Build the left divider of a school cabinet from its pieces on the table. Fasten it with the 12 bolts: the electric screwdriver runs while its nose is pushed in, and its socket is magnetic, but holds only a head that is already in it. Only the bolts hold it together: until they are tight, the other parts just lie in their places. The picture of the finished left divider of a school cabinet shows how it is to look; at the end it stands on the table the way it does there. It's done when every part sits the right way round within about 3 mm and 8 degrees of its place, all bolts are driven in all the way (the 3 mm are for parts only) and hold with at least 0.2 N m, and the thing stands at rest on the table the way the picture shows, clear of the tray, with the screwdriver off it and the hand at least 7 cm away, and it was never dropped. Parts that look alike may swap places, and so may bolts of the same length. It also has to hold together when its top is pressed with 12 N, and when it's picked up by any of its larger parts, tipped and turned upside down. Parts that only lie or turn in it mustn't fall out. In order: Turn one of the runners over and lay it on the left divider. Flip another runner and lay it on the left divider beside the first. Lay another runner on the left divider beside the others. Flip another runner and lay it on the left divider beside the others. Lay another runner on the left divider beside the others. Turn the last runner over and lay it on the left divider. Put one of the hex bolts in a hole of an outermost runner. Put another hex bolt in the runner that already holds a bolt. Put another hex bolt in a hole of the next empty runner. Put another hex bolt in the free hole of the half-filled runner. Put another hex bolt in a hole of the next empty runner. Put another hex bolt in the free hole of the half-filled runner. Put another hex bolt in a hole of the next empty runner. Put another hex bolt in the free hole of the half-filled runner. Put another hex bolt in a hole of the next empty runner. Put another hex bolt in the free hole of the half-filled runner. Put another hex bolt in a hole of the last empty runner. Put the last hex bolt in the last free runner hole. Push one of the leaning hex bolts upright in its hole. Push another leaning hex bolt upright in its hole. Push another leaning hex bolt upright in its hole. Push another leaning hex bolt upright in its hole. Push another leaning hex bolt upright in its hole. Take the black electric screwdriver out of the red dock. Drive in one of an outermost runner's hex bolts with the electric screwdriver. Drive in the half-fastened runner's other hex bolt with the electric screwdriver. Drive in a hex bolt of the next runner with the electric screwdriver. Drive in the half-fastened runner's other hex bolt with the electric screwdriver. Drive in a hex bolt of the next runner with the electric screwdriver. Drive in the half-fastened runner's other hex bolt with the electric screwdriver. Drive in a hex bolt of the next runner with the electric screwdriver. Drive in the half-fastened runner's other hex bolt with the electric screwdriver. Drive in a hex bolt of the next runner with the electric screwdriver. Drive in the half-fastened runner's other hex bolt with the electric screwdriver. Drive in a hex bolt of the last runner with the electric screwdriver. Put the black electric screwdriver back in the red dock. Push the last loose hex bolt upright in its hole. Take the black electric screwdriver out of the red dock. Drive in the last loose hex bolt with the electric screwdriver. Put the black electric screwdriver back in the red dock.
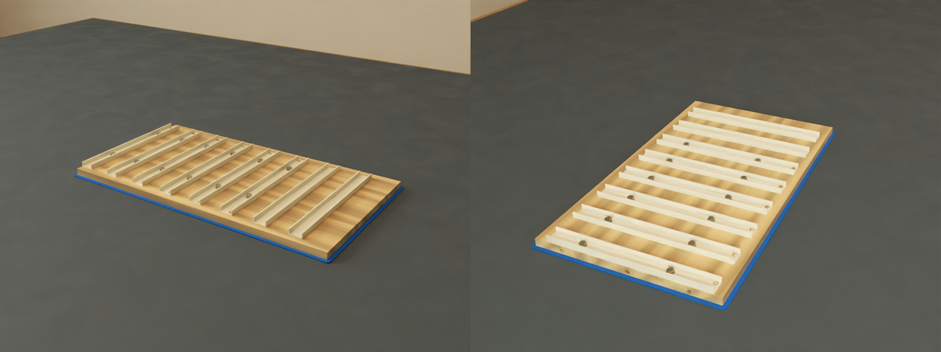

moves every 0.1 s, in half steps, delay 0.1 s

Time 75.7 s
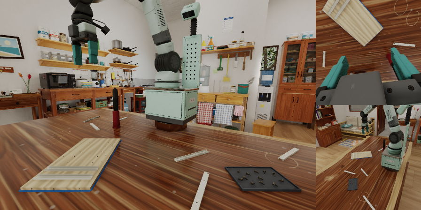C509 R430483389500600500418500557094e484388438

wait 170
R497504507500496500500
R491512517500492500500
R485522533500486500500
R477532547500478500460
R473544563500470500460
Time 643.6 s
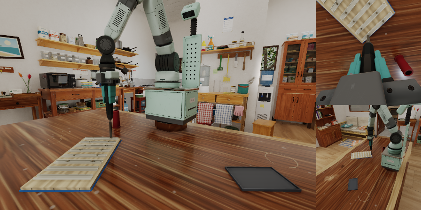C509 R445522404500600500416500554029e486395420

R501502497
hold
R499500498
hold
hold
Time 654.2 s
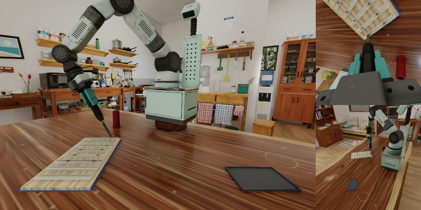C509 R428525404544590500425537554029e458414418

R499476494501500525500
R499476494500500531500e557456498
R500480496500500535500
R501486495500500535500
R500492493501500532500
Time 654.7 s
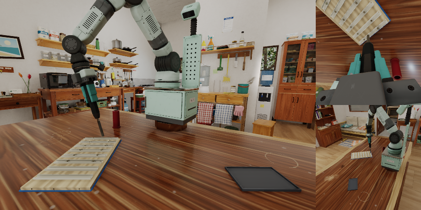C509 R428521403520598500418517554029e470404418

R499496494500500528500
R500498496500500516500
R501500497
R500500500
R500498500
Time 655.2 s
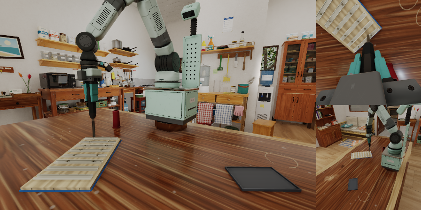C509 R428520401500600500416500554029e478399418

hold
hold
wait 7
R498500504
R492500507
R489502509
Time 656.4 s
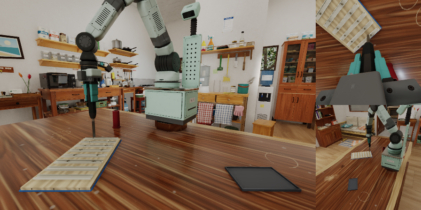C509 R427520402500600500416500554029e478400418

R489504509
R491504508
R496502505
R498502501
hold
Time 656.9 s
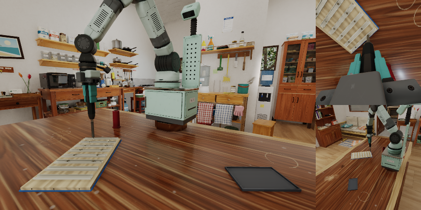C509 R425521404501600500416500554029e476400418

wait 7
R499498503
R499500503
hold
R500502500
hold
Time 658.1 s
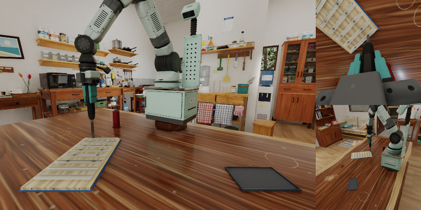C509 R425522404500600500416500554029e475401418

hold
R500500500
hold
R500502500
hold
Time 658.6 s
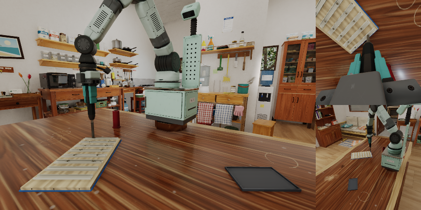C509 R425522404501600500416500554029e475401418

R497502499
R497504499
hold
R500506500
R500510500
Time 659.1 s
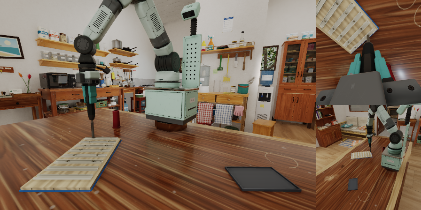C509 R425522404501600500416501554029e475401418

R500512500
R500510500
R498510501
hold
R500508500
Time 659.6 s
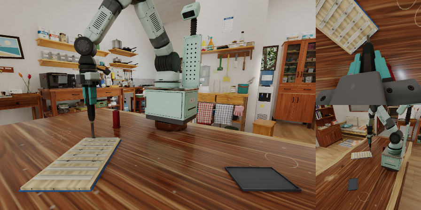C509 R425523404501600500416501554029e474402418

R502510499
hold
R500508500
hold
hold
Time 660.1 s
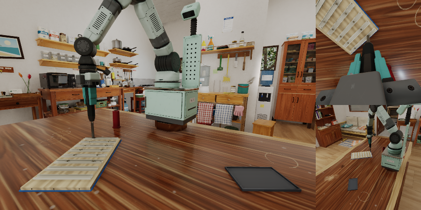C509 R425524404501600500416501554029e474402417

hold
hold
hold
R501508502
hold
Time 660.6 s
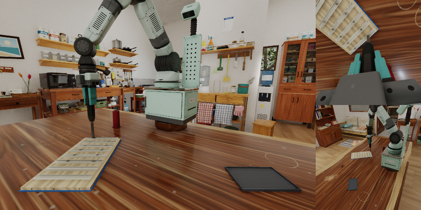C509 R425524404501600500416501554029e474402417

hold
hold
hold
hold
hold
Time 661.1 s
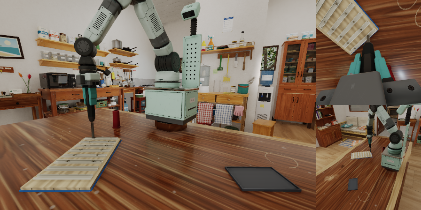C509 R425524404501600500416501554029e474402417

hold
hold
hold
hold
hold
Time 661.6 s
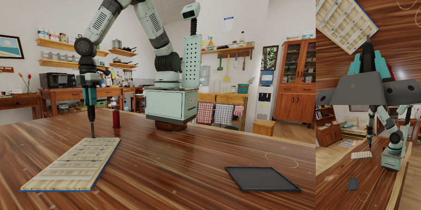C509 R425524404501600500416501554029e474402417

hold
hold
hold
hold
hold
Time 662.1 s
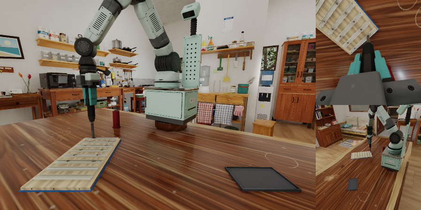C509 R425524404501600500416501554029e474402417

hold
hold
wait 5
R501504502501500502500
R505500501502500503500
R514498501502500511500
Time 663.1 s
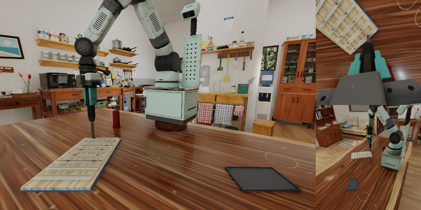C509 R425524404500600500416500554029e475401418

R534504498504500523500
R549508496508500533500
R555510495508500537500
R554514496507500535500
R551518495507500535500
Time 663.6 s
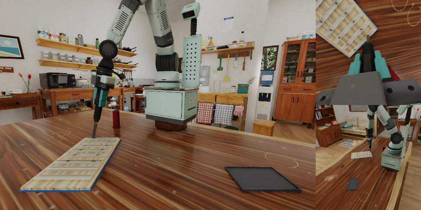C509 R437525402470595504420473554029e495399410

R540516497507502531500
R522506498
R505496501502502503500
R501490502
R500488500
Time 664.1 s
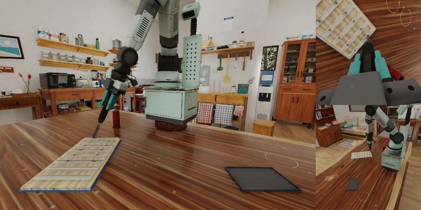C509 R443526402457590506425461553029e509403402

hold
hold
hold
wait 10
R501490497499500494500
R501480495498500485500
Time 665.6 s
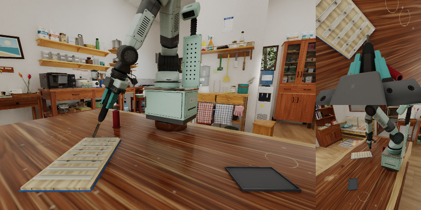C509 R443525401459591507424462553029e509402403

R501474490497500476500
R500476488495500468500
R499482487494500466500
R498486485494500466500e445492529
R498492485495500468500
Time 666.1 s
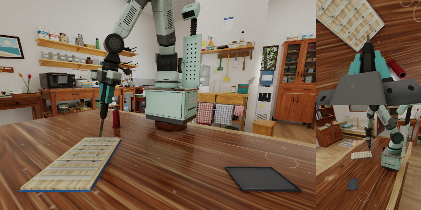C509 R443520398486599503417487554029e496396414

R499498487495500473500
R499500491496500481500
hold
hold
hold
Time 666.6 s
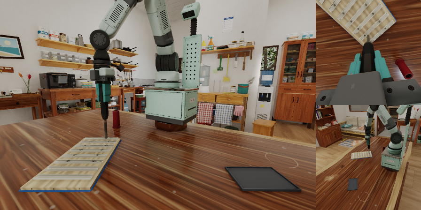C509 R443519396500600500416500554029e489397415

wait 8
R503500498
R509502495
R512504493
R512504493
R510504494
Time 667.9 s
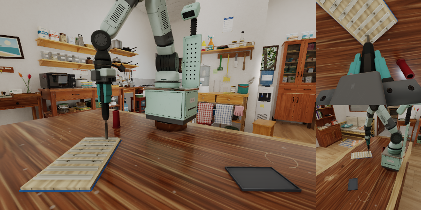C509 R444520395500600500416500555029e490397414

R505506497
R503504501
hold
R500498500
hold
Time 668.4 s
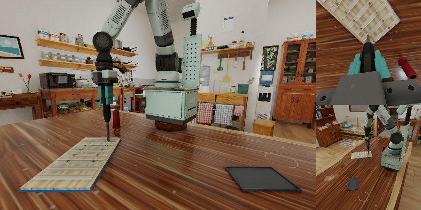C509 R446522395500600500416500555029e490397414

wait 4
R500500500
R502500499
R502500499
hold
R500500500
hold
R500502500
hold
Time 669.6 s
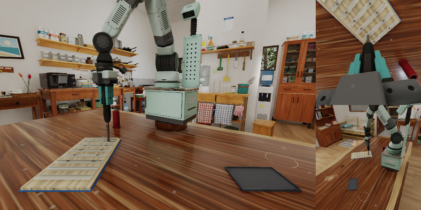C509 R446522394500600500416500555029e490398413

R498500501
hold
hold
R499500498502500499500
hold
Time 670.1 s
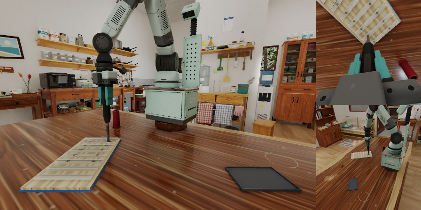C509 R446522395500600500416500555029e490398413

R500500500
R500502500
R500506500
R501508502
R502510499
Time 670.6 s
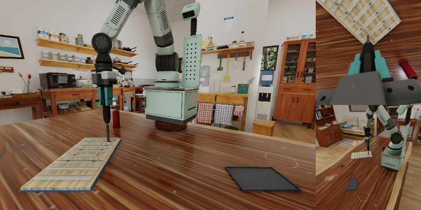C509 R445523394501600500416500554029e489398413

hold
R500508500
hold
hold
R503506501
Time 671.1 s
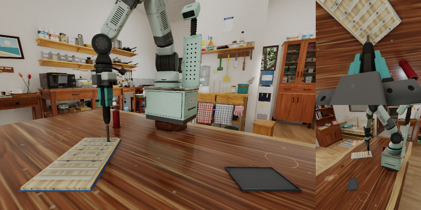C509 R445524394501600500416500554029e489399412

R503508501
hold
hold
R500508500
hold
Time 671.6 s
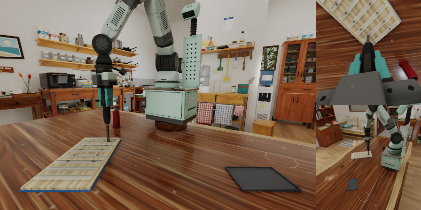C509 R445524394501600500416500554029e489399412

hold
hold
hold
hold
hold
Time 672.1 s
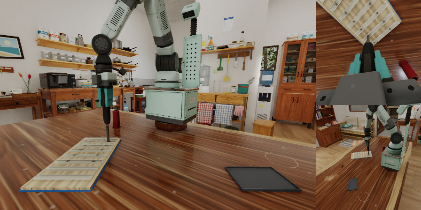C509 R445524394501600501416500554029e489399412

hold
hold
hold
hold
hold
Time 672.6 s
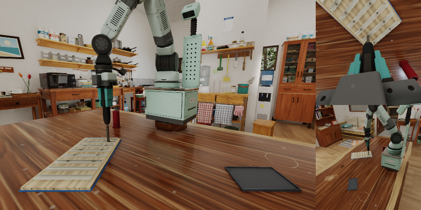C509 R445524394501600501416500554029e489399412

R501506502
hold
hold
hold
hold
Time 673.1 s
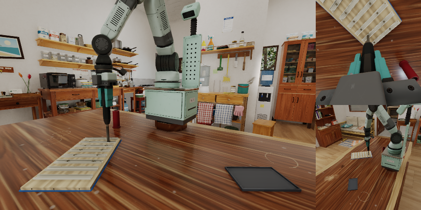C509 R445524394501600500416500554029e489399412

hold
hold
hold
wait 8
R498504501
R496500500501500497500
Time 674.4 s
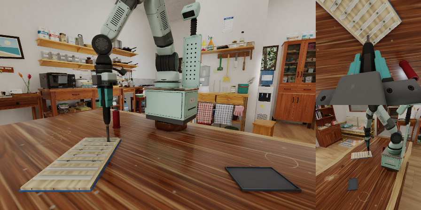C509 R445524394501600500416500554029e489399412

R481500500501500486500
R462502499500500472500
R452508498500500465500
R449514500499500463500
R448518503498500462500
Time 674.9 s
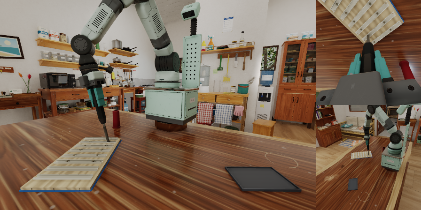C509 R437524394522598501418518554029e477404411

R449520505498502462500
R469514502499500475500
R488504500
R499494498502500499500
R500488500
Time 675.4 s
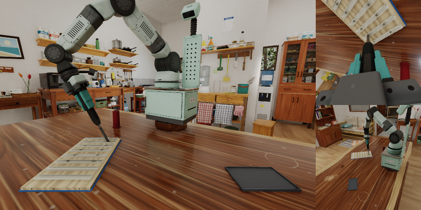C509 R428527394543590500424536554029e459418411

R498488501
hold
hold
hold
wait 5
R500494500499500503500
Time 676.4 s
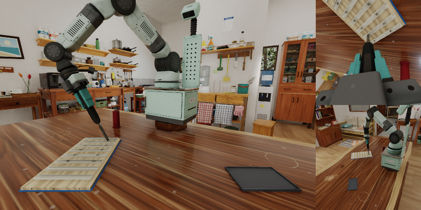C509 R428525395544590501424536555029e460417411

R499484498500500512500e526478496
R498476497501500521500
R500476496501500529500
R501478497500500535500
R501484495500500535500
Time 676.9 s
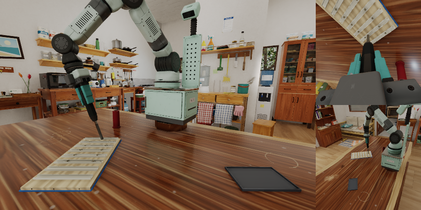C509 R428521394523597500418519555029e471408411

R501488495499500533500
R501494495500500528500
R502500496501500521500
hold
R500498500499500503500
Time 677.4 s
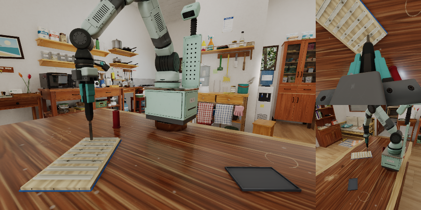C509 R428520393501600500416501555029e481402411

hold
hold
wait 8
R495498503
R491500508501500502500
R487502510
